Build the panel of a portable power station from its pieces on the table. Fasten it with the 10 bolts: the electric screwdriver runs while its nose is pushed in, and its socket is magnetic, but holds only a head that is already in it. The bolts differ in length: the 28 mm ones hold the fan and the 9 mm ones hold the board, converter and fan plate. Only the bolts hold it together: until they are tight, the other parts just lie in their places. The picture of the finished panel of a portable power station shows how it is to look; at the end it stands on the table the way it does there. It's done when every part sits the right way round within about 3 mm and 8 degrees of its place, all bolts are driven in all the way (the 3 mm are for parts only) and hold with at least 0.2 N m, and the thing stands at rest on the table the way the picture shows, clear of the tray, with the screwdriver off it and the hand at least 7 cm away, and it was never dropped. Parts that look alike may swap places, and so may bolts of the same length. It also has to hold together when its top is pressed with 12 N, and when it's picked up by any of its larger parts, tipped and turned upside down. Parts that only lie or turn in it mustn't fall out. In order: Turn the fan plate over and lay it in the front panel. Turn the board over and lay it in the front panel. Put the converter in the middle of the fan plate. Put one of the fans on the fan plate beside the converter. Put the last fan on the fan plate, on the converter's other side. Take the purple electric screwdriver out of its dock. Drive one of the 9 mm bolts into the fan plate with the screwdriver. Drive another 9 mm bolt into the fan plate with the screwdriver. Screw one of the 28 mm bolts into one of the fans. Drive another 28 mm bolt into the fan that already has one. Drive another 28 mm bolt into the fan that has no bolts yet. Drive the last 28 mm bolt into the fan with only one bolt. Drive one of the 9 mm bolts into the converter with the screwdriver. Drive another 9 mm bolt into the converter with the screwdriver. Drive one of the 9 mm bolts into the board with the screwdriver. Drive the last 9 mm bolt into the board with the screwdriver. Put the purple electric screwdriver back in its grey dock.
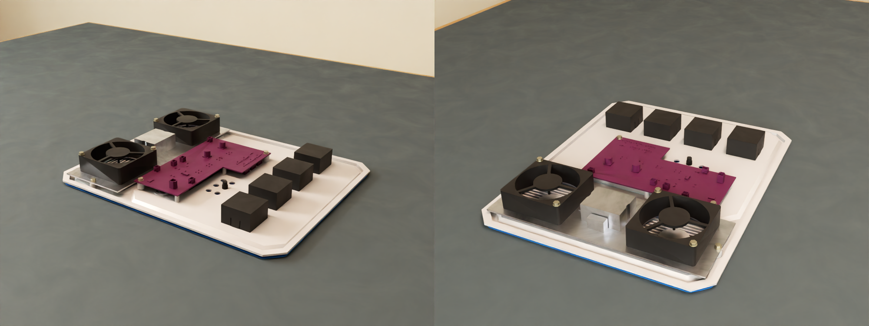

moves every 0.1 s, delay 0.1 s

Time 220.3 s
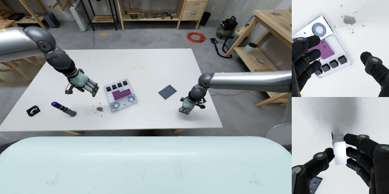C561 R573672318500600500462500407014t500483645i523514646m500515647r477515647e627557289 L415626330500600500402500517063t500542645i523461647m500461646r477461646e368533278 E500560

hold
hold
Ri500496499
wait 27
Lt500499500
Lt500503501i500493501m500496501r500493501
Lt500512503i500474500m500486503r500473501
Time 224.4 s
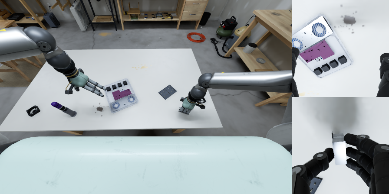C561 R573672318500600500462500407014t500483645i523515647m500515647r477514646e627557289 L415626330500600500402500517126t500575645i523398629m500427647r477398630e368533278 E500560

Lt500501500
R500498499 Lt500498500m500501500
R500494499 L504499499501502499500t500494500m500504499
R500489500 L509498499501506497500t500491500m500508500
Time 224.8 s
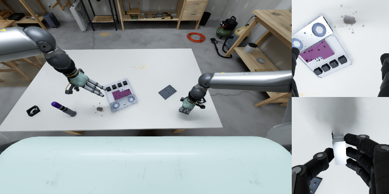C561 R573671318500600500462500407014t500483645i523515647m500515647r477514646e627557289 L415626330501600500402501519126t500573645i523397629m500429647r477399630e368533278 E500560

R499480500r500496499e502488498 L516496500502511494500t500490500m500509500
R497471499500501501500 L523495502504516491500t500490500m500510500e499502498
R491465501501504504500e505484495 L529494502506521490500t500491500m500510500
R484463502501508506500 L533494501507524488500m500510499
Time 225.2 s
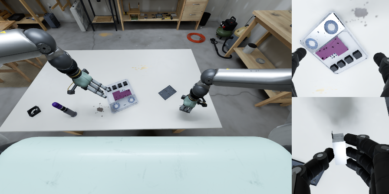C561 R571659319497600501460500409014t500483645i523515647m500515647r477515647e629551287 L425624331513599503410510541103t500561645i523397629m500441647r477399631e367533277 E500560

R475466507501511509500 L535492503508524487500t500494499m500510499
R469475508500514511500 L535495502510524488500t500494500m500511500
R465480509500516512500 L536494502511524488500t500493499m500511500
R464484509500516513500 L537493502512524488500t500492500m500511500e498504498
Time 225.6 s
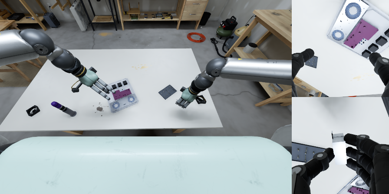C561 R558647323483598504442493419014t500483645i523515647m500515647r477515647e630548286 L441621333533594508434517573083t500555645i523397629m500454647r477399631e366536276 E500560

R464487509499515514500e498502503 L536494501514523488500t500492500m500505500
R464487510498515515500 L536494502515522488500t500491500m500505500
R464487510498515514500r500495498 L536494502516521489500t500491500
R463488510497515514500 L536495501517521490500t500496500m500501500
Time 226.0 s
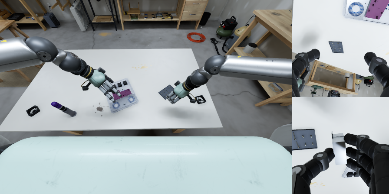C561 R542642328465593508428478434014t500483645i523515647m500515647r477515647e629550288 L458619334552584513465508593067t500546645i523397629m500461647r477399631e365538276 E500560

R462487510496515515500 L537494501519520490500t500499500i500501501m500507500r500499499
R463488509496515515500e495507506 L537495501519519490500t500494499i500503503m500515498r500502502
R464487508496514515500 L535498502518516491500t500488499i500507506m500522496r500505504e505508511
R464487508494514515500 L534503503516513492500t500496500i500499499m500495500r500498498
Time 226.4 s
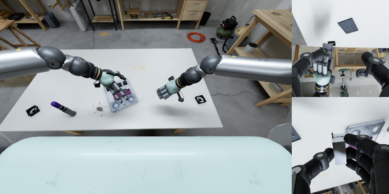C561 R525636333447584513422458453014t500483645i523515647m500515647r477514646e626553291 L474616335567572517492484598048t500540645i523400632m500474645r477401633e367541279 E500560

R464487509493513515500 L530509504510508495500
R464487509494512515500r500496499 L525514505504504498500m500486502
R467488509494511514500 L518512504502501499500
R471491507494510512500 L510508501
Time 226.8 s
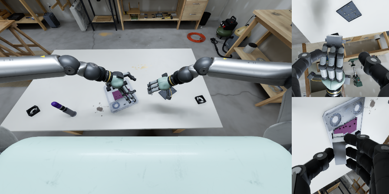C561 R509631337433573516426438473014t500483645i523515647m500515647r477515647e623558294 L485622337572567518499475597058t500539645i523397629m500463646r477398630e372545287 E500560

R478493505495507509500 L504503499
R486495502497504506500 L501500498
R494496500
R499499499
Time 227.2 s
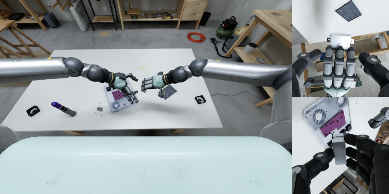C561 R502629339428567517431430482014t500483645i523514647m500515647r477515647e621562296 L486623337572567518499474597059t500539645i523397629m500463646r477398629e373546289 E500560

hold
hold
hold
Rt500509496
hold
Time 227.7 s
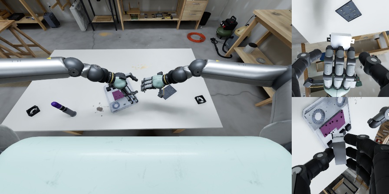C561 R502629339428567517431430482014t500483645i523515647m500515647r477515647e621562296 L486623337572567518499474597059t500539645i523397629m500463646r477398629e373546288 E500560

hold
Rt500509497r500495498
hold
hold
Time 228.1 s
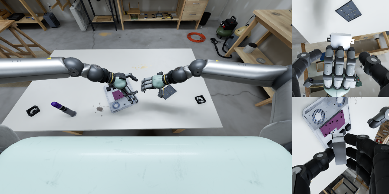C561 R502629339428567517431430482014t500483644i523515647m500515647r477515646e620562296 L486623337572567518499474597059t500539645i523397629m500463646r477398629e373546289 E500560

hold
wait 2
L503501500
L506504501500500499500
L510510502
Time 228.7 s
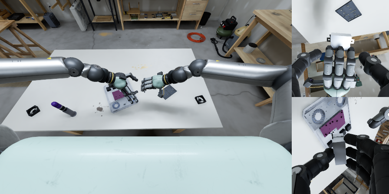C561 R502629339428567518431430482014t500483644i523515647m500515647r477514646e621562296 L487623337573566518499474597059t500539645i523397629m500463646r477398629e374546290 E500560

L515514503500500499500
Rr500496499 L517514503
L514512502e513505515
L510508501
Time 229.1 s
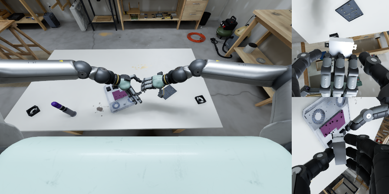C561 R502630339428567517431430482014t500483644i523515647m500515647r477515646e620562296 L493629339573565518499475597059t500539645i523397629m500463646r477398629e379550296 E500560

L507506500
L504503499
hold
L500499499
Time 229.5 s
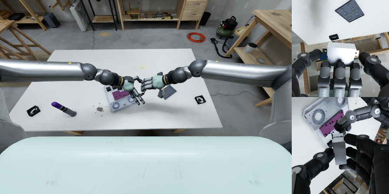C561 R502630339428567517431430482014t500483644i523515647m500515647r477515647e620562296 L496632339573565518499475597059t500539645i523397629m500463646r477398629e381551298 E500560

Lt500497500m500502500
Rr500495498 Lt500494500m500506500
Lt500491500m500509500
Lt500489500m500511500
Lt500496499i500501501m500505499r500501501
